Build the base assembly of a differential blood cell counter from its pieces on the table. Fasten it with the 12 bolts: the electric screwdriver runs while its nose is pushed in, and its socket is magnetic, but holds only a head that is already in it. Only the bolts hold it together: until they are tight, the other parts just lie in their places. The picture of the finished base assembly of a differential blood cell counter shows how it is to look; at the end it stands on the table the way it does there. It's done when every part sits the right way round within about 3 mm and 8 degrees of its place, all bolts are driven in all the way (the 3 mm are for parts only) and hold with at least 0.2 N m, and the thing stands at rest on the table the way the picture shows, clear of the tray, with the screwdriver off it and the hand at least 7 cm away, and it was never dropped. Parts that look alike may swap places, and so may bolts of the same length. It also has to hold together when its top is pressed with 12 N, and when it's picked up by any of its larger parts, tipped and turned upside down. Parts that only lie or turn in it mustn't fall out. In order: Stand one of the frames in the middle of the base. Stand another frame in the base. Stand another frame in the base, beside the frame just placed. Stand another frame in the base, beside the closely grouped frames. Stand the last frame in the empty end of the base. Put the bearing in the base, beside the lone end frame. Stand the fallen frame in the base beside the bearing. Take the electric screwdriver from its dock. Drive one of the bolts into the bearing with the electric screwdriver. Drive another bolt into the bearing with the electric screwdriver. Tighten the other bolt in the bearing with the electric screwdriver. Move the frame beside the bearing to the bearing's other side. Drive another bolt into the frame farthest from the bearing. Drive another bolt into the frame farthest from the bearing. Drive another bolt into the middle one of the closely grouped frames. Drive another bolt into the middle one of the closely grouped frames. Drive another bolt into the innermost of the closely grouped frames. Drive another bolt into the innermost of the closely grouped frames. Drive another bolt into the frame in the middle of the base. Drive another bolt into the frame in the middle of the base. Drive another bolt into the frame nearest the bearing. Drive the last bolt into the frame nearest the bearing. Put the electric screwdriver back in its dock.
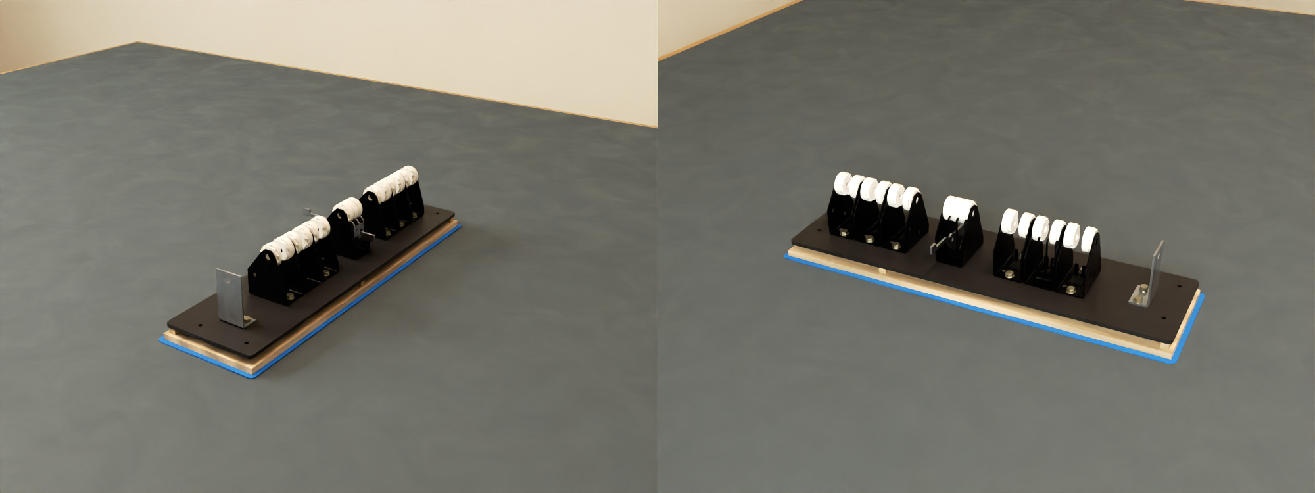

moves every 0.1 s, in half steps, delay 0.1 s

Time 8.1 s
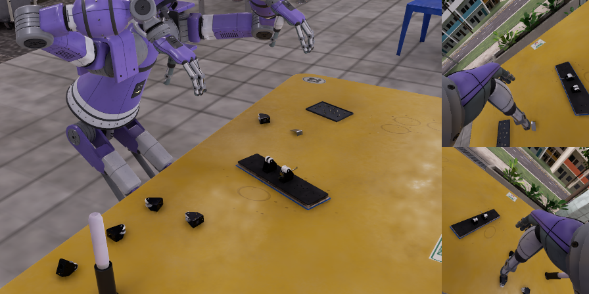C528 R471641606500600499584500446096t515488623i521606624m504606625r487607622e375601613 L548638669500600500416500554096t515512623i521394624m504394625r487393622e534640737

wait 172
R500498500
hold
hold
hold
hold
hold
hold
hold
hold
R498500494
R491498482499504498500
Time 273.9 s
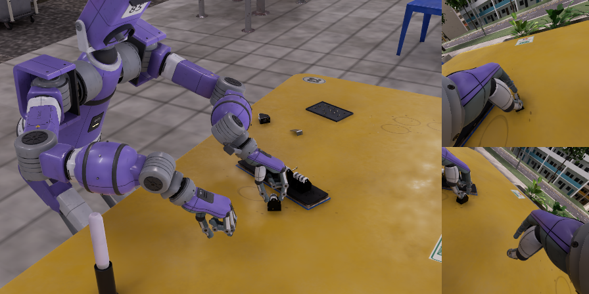C528 R493698518512599508599489495017t515524625i515570625m506543574r490540566e392651532 L529712574508596474400509503008t515469625i515435625m507456574r490460566e500674663

Lt500496500i501505500
Lt500500499i501505500
Lt500497499i500503499
Lt501492498i501506498m500500497r500500498
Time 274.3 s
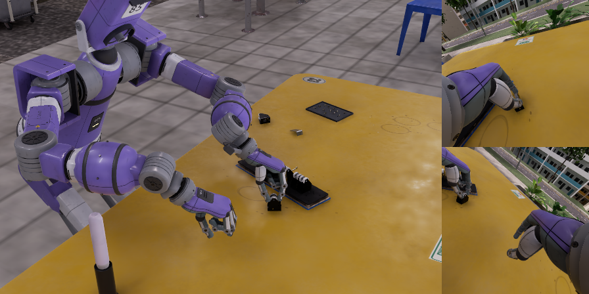C528 R493698518512599508599489495017t515524625i515570625m506543574r490540566e392651532 L529712574508596474400509503006t515469624i516438626m507456574r490460566e500674663

Lt501489497i501507497r500500497
Lm500500497r500500497
Lm500500497r500500497
Lt500492498i501508498m500500497r500500497
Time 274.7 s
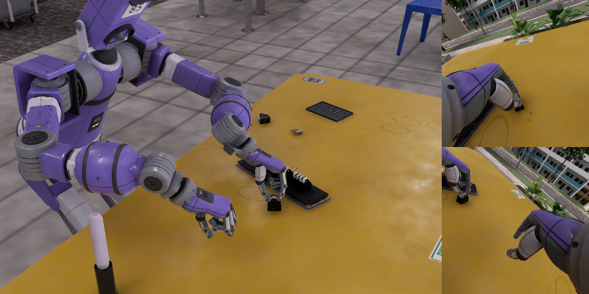C528 R493698518512599508599489495017t515524625i515570625m506543574r490540566e392651532 L529712574508596474400509503004t515466624i516438625m507456571r490460562e500674663

Lm500500497r500500497
Lm500500497r500500497
Lt501492498m500500497r500499497
Lm500500497r500499497
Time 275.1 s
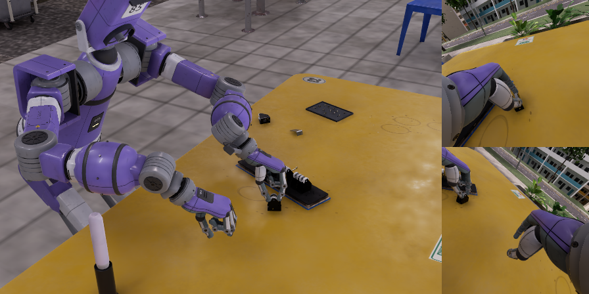C528 R493698518512599508599489495017t515524625i515570625m506543574r490540566e392651532 L529712574508596474400509503005t515467624i516438625m507456567r490459559e500674663

Lm500500497
Lm500500497r500499499
Lm500499498r500499499
Lr500499499
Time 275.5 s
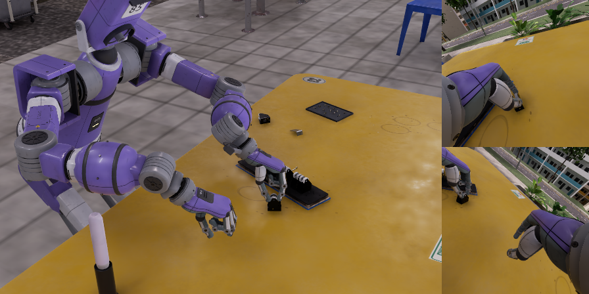C528 R493698518512599508599489495017t515524625i515570625m506543574r490540566e392651532 L529712574508596474400509503005t515467624i516438625m507455563r490458556e500674663

Lr500499499
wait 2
L500496500
L500480500
L509464504500494500500
L531452516502482501500
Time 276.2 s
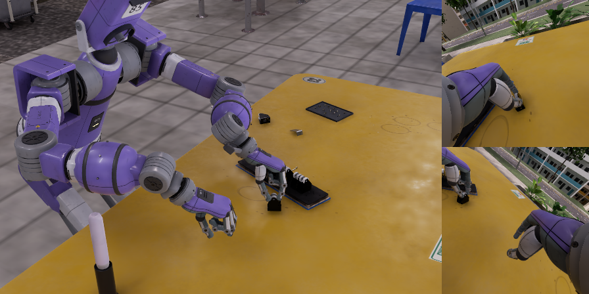C528 R494698518512599508599489495017t515524625i515570625m506543574r490540566e392651532 L529709574508596474400509503005t515467624i516438625m507455563r490457555e500673663

L556446528504468501500
L573448538507460502500
L582450542507454502500e501454475
L582454542507454502500
